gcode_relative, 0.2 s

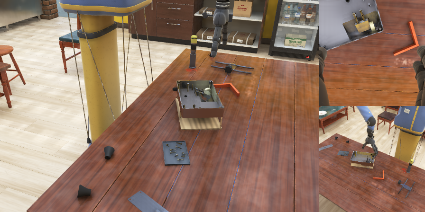R 652 -238 303, -1 0 -100, 0 100 0, 152, tips 0 -92 177, 15 90 178, -15 90 178. Base. Camera 887 -1643 757, -31 82 -48, 94 35 1

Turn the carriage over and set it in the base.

G91 G1 X-0.1 Y-0.5 Z0.0
M100 (base) 0.1 65.4 0.1
